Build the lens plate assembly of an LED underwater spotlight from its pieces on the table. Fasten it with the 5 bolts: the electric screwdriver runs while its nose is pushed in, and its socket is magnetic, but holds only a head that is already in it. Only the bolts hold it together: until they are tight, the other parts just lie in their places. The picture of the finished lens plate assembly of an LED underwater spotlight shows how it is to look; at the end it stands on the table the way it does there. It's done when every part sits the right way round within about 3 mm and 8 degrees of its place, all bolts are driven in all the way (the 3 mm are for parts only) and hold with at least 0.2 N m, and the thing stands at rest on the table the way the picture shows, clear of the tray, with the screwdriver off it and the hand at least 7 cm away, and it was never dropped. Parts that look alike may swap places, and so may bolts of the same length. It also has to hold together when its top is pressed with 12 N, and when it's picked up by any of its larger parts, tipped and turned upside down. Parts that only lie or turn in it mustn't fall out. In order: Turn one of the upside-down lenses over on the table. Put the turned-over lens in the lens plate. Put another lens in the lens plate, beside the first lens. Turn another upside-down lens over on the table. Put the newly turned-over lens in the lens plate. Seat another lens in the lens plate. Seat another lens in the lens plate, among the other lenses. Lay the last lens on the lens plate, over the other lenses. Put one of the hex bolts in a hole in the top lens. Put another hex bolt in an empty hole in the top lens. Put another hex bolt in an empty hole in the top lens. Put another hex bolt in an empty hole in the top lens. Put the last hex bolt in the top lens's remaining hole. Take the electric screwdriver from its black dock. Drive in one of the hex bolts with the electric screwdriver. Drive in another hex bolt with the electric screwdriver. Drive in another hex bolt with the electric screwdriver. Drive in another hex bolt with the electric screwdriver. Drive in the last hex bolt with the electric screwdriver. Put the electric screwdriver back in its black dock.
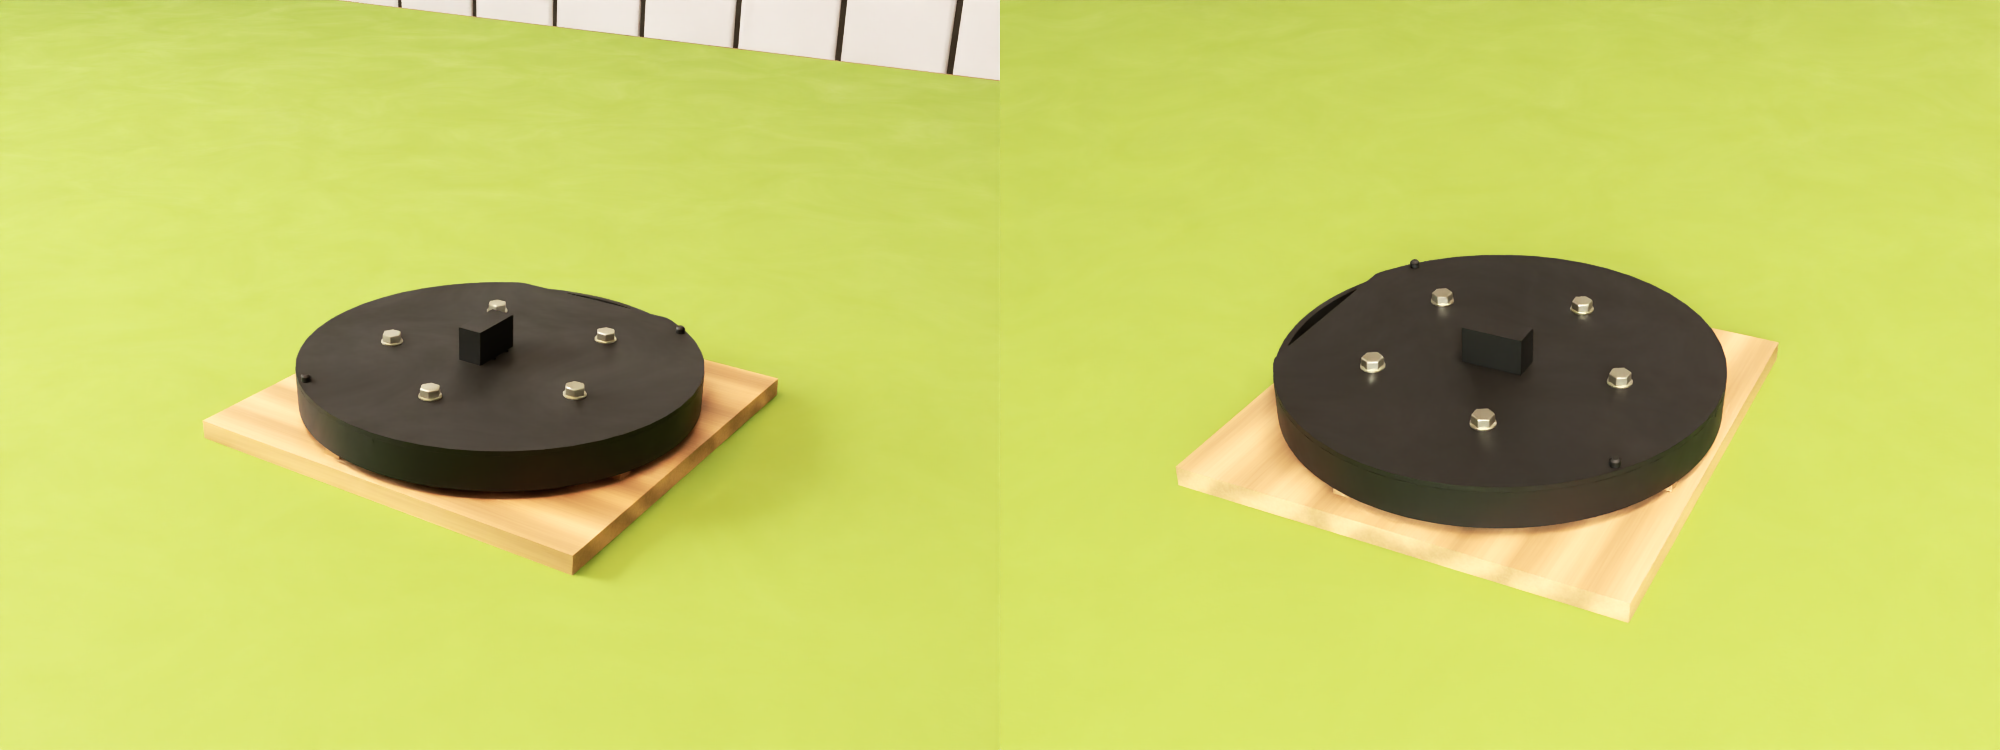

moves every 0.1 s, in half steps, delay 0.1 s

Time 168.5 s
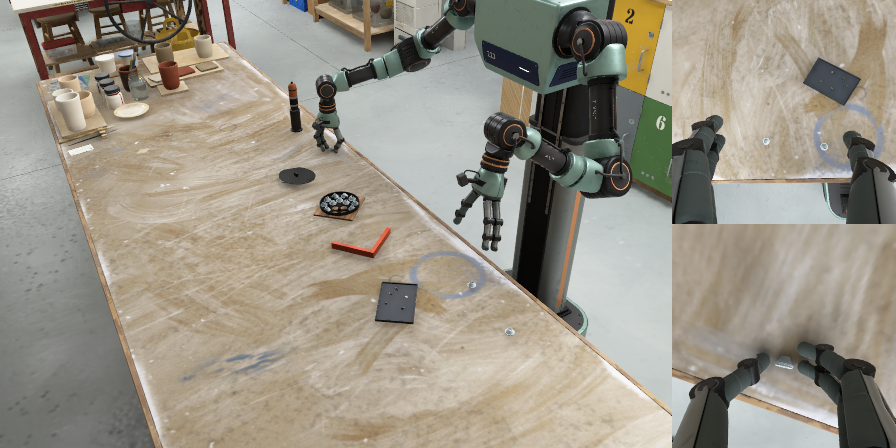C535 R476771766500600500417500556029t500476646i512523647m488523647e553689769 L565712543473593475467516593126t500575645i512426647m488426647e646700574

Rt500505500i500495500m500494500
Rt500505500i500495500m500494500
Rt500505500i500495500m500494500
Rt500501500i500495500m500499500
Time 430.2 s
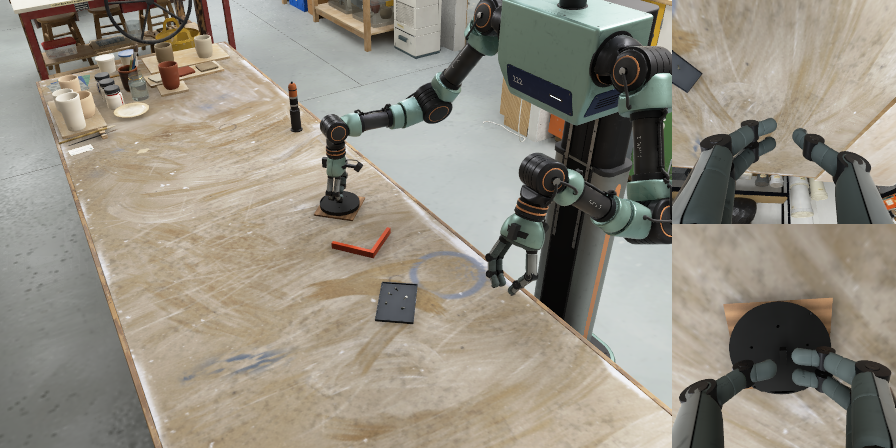C535 R485764672501600501467501405012t500485629i512515630m488515630e560701697 L572712497473593474562496422017t500518646i512484646m488484646e654699527

R502440494i500497499
R501436479t500497502i500501501m500501501
R499442460i500502502
R498458432
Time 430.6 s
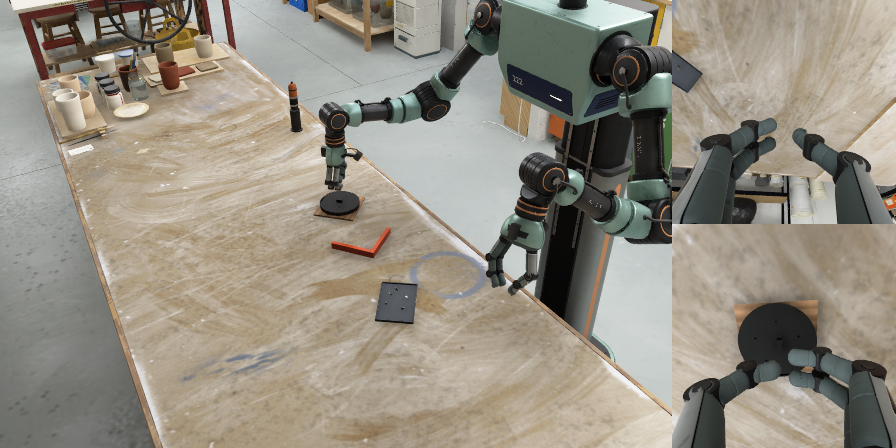C535 R485753669501600501467501406008t500487628i512513629m488512629e559700699 L572712497473593474562496422017t500518646i512484646m488484646e654699527

R496478417
R496490404
R496496399499500502500
R496498399
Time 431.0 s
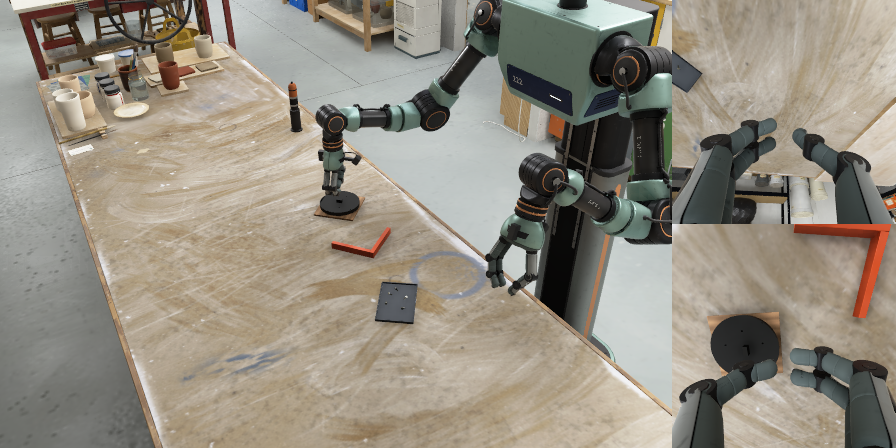C535 R484749651501600501467501406011t500485629i512514631m488513630e556701684 L572712497473593474562496422017t500518646i512484646m488484646e654699527

R497500402
R496498412
R496498423
R499498445
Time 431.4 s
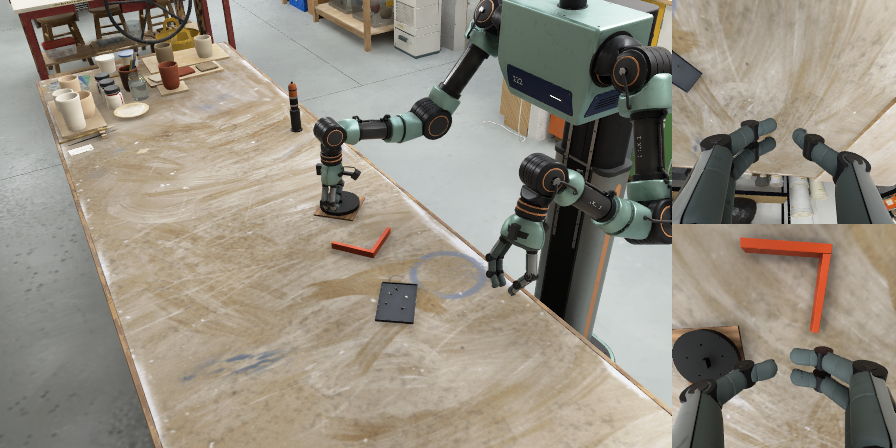C535 R483749632500600501467501406011t500485629i512514631m488513630e555699667 L572712497473593474562496422017t500518646i512484646m488484646e654699527

R503498467
R503498486
hold
hold
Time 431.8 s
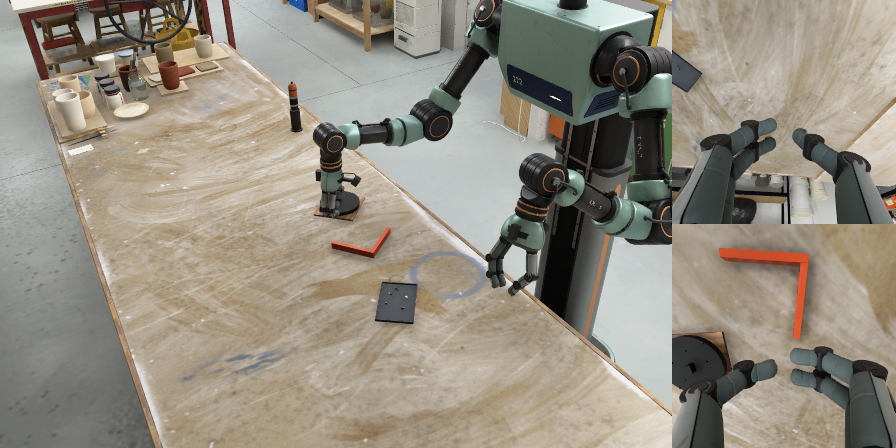C535 R483749625500600501467501406011t500485629i512514631m488513630e554697660 L572712497473593474562496422017t500518646i512484646m488484646e654699527

hold
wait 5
B500503500
B500511500
B500523500
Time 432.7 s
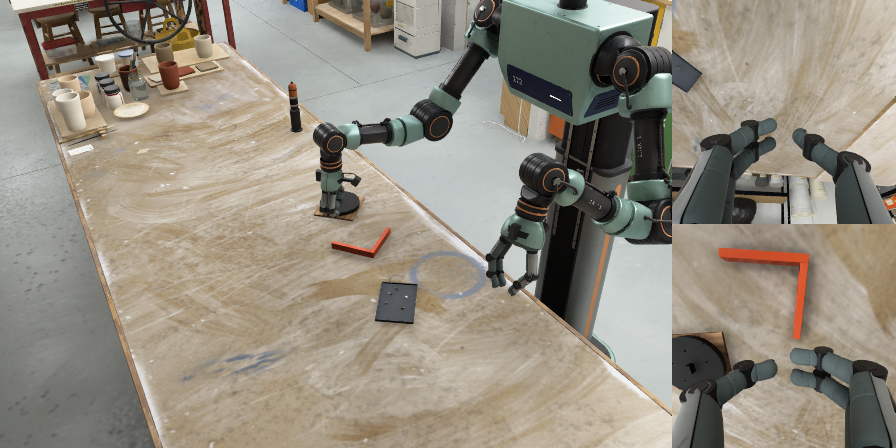C535 R483749625500600501467501406011t500485629i512514631m488513630e554697660 L572712496473593474562496422017t500518646i512484646m488484646e655699527

B500535500
B500546500
B500555500
B500561500
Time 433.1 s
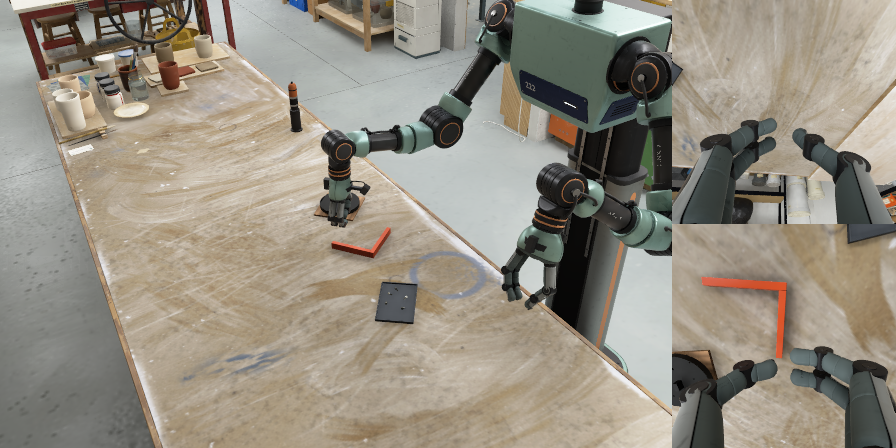C535 R490749611500600501467501406011t500485629i512514631m488513630e560697648 L579712483473593474562496422017t500518646i512484646m488484646e661699515

B500567500
B500570499
B500568499
B500567500
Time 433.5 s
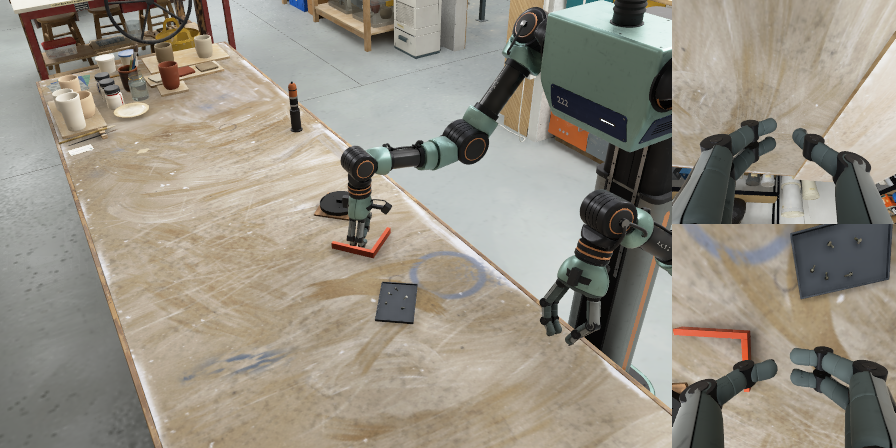C535 R503749587500600501467501406011t500485629i512514631m488513630e572697625 L592712458473593474562496422017t500518646i512484646m488484646e673699492

B500560500
B500555500
B500545500
R497500508 B500536500
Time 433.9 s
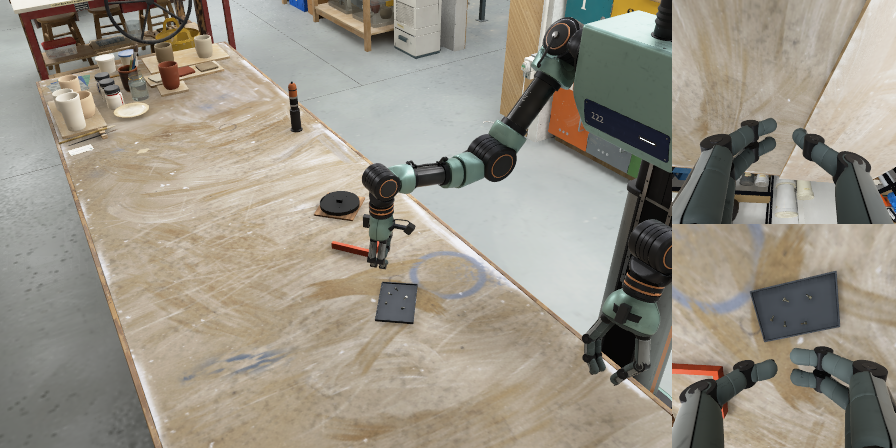C535 R514749564500600501467501406011t500485629i512514631m488513630e584697602 L604713436473593475562497422017t500518646i512484646m488484646e684699469

B500524500
B500512500
hold
hold
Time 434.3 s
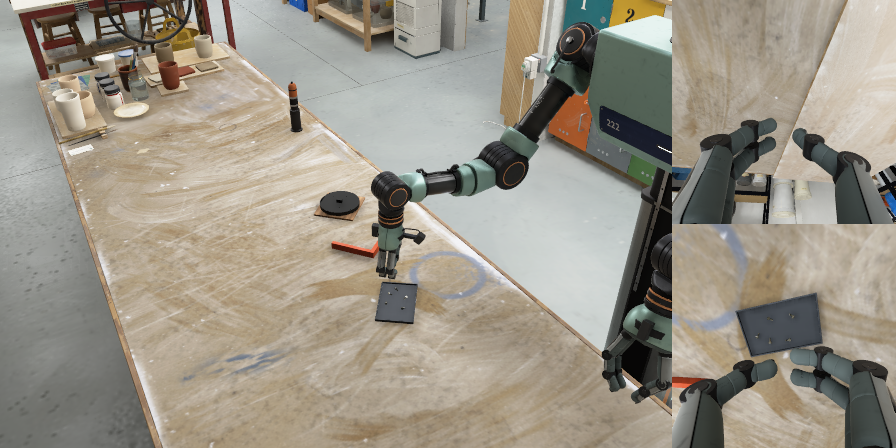C535 R518749557500600501467501406011t500485629i512514631m488513630e589697592 L608713428473593475562497422017t500518646i512484646m488484646e689699459

hold
hold
hold
hold
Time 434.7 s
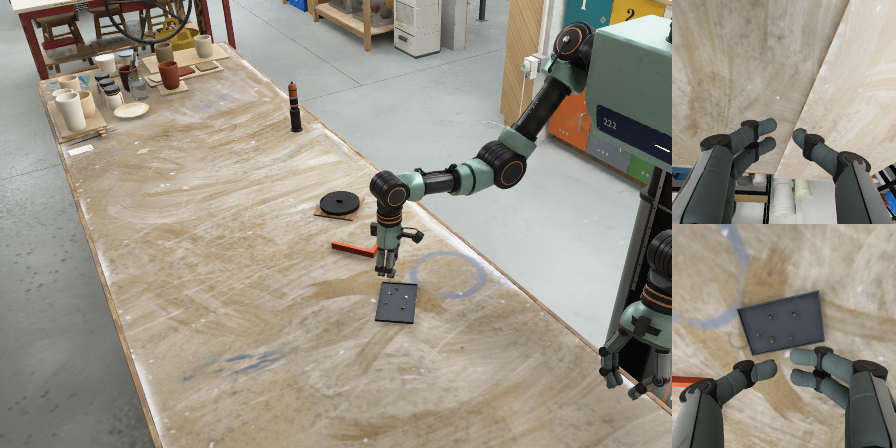C535 R518749558500600501467501406011t500485629i512514631m488513630e589697592 L607712429473593474562496422017t500518646i512484646m488484646e689699459

hold
hold
hold
hold
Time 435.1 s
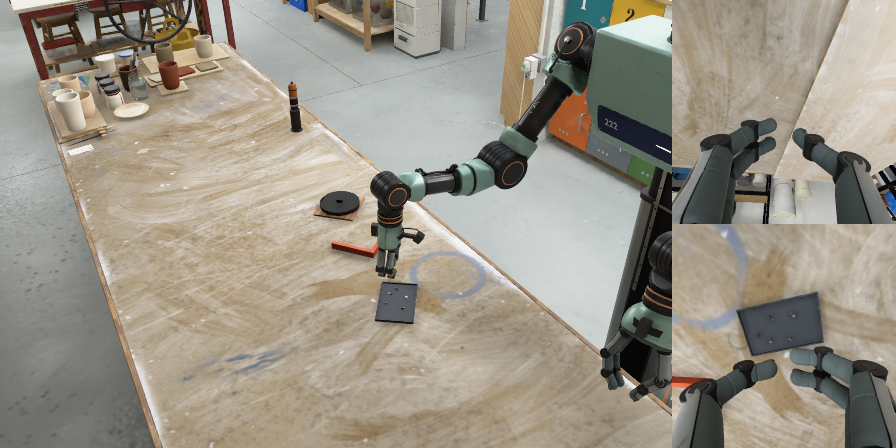C535 R518749557500600501467501406011t500485629i512514631m488513630e589697592 L607712429473593474562496422017t500518646i512484646m488484646e690699459

hold
hold
hold
R501500503 L501500503
R501512503e498512499 L501510503e496514501
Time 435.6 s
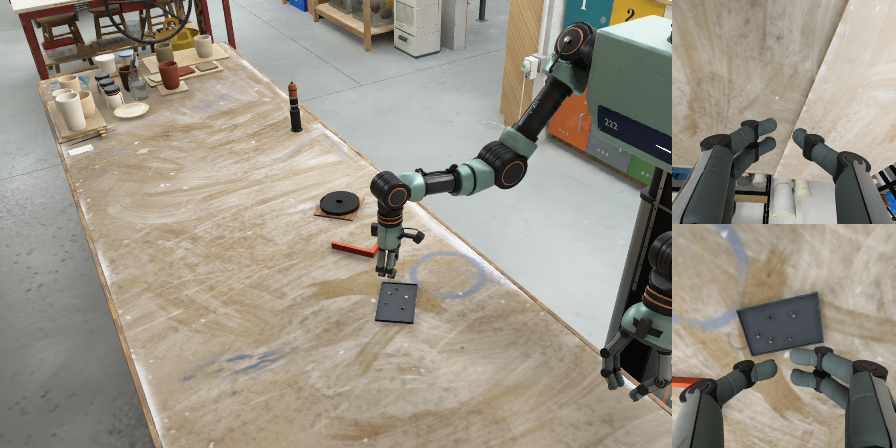C535 R518749557500600501467501406011t500485629i512514631m488513630e589697592 L607712429473593474562496422017t500518646i512484646m488484646e690699459

R501526503e498528499 L502526501e496530501
R502536501e498538499 L502536501e496540501
R502532501e497534497 L502534501e496538501
R502518501 L501518503
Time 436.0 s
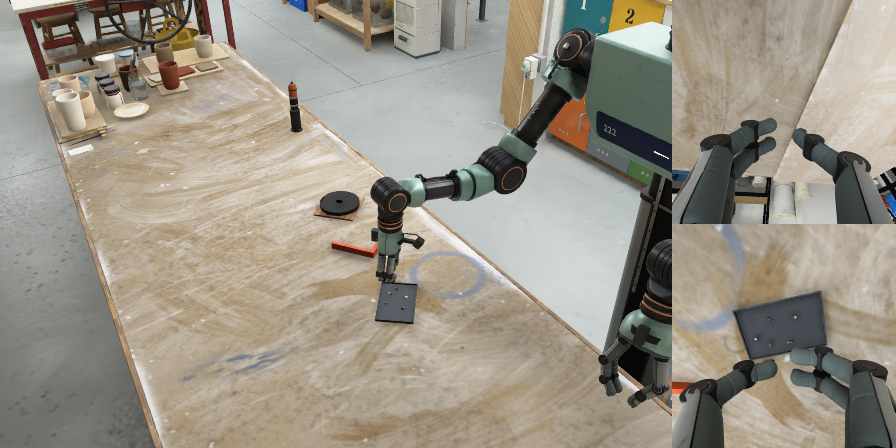C535 R518754557500600501467501406011t500485629i512514631m488513630e589702592 L607717429473593474562496422017t500518646i512484646m488484646e690704459

hold
hold
hold
hold
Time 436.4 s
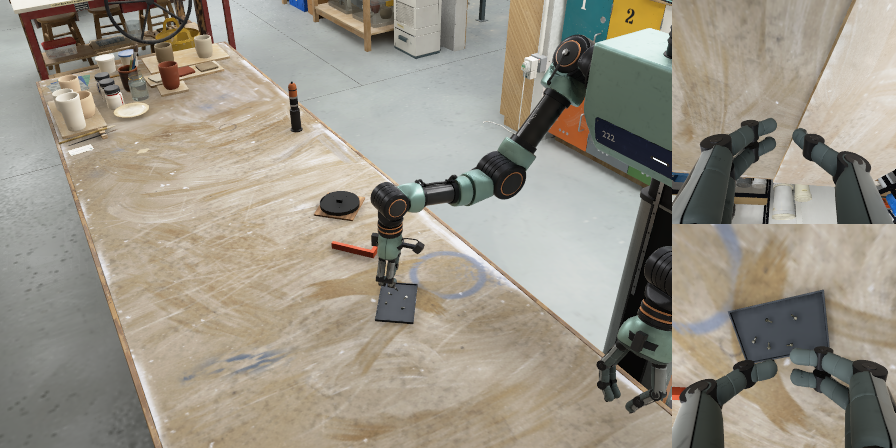C535 R518756557500600501467501406011t500485629i512514631m488513630e589705592 L607720429473593474562496422017t500518646i512484646m488484646e690707459

hold
hold
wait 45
R501498503500498500500
R505498504500492500500
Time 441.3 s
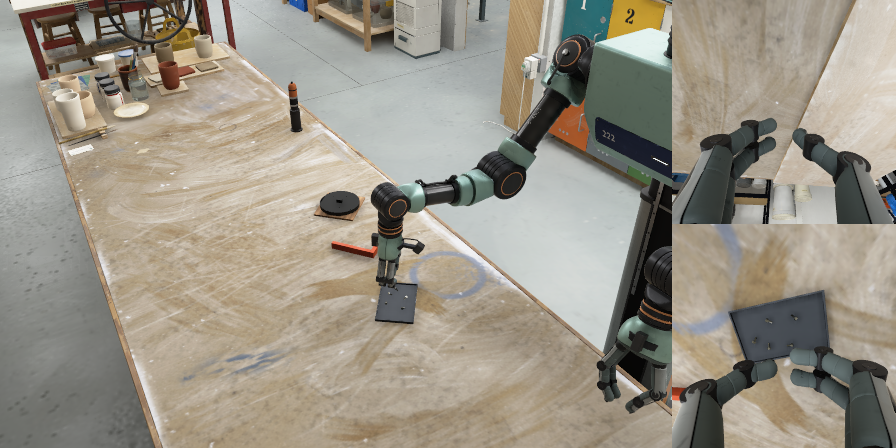C535 R518756557500600501467501406011t500485629i512514631m488513630e589705592 L607720429473593474562496422017t500518646i512484646m488484646e690707459

R511500506500482500500
R516502509500472500500
R519510513498464499500
R519522513498460499500
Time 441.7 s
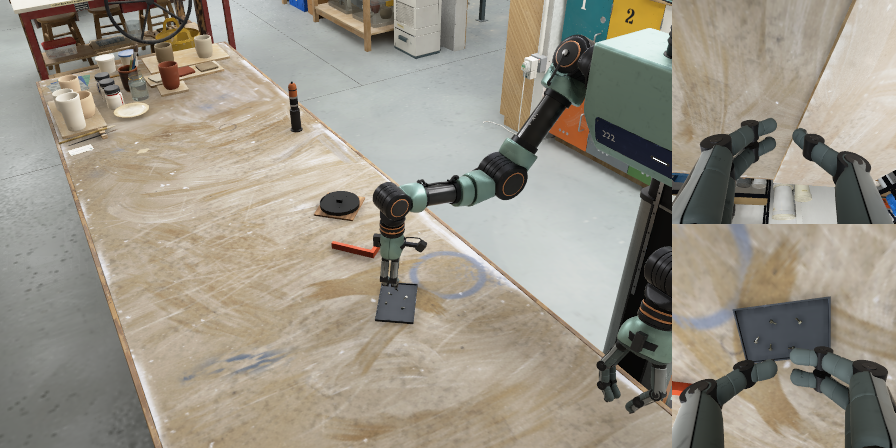C535 R520757558500600501478501402011t500485629i512514631m488513630e591706593 L607720429473593474562496422017t500518646i512484646m488484646e690707459

R516536509500464500500
R511548506500474500500
R505548504500484500500
R505544504500492500500
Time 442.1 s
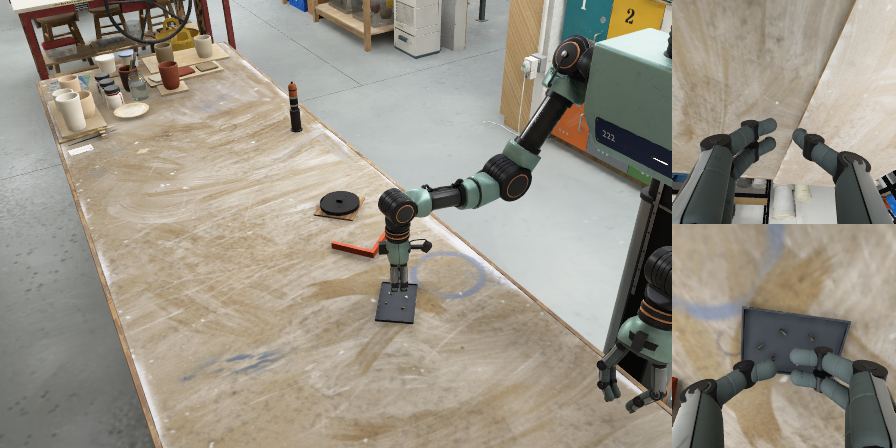C535 R522764560500600500503500400012t500485629i512514631m488513630e594708595 L607720429473593474562496422017t500518646i512484646m488484646e690707459

R503532503499496502500
R504518501
R502506501
hold
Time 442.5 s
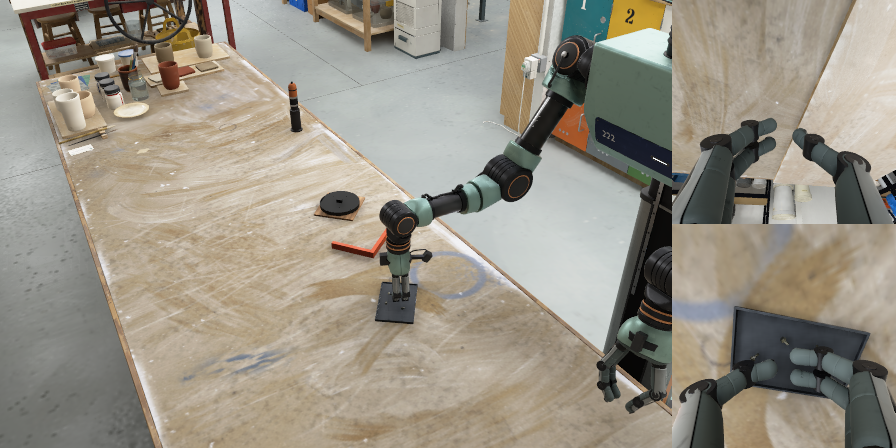C535 R523771560500600500507500400012t500485629i512514631m488513630e595709595 L607720429473593474562496422017t500518646i512484646m488484646e690707459

R501500503
hold
hold
hold
